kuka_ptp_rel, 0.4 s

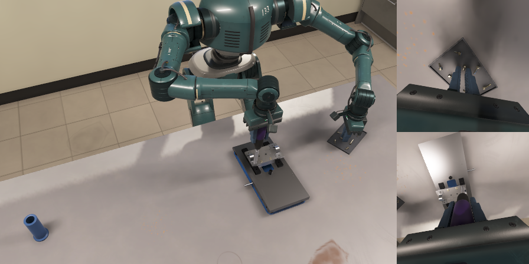R joints 92 31 -88 95 -88 93 -116, 473 -110 202, 0 1 -100, 1 -100 -1, 35. L joints 46 52 -59 95 -115 87 -78, 457 300 15, 0 -1 -100, -91 41 0, 11. Torso joints 366. Base. Camera 1119 -560 1091, -62 23 -75, 35 94 0

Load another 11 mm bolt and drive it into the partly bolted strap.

R: GRIP(0.0)
L: GRIP(0.2)
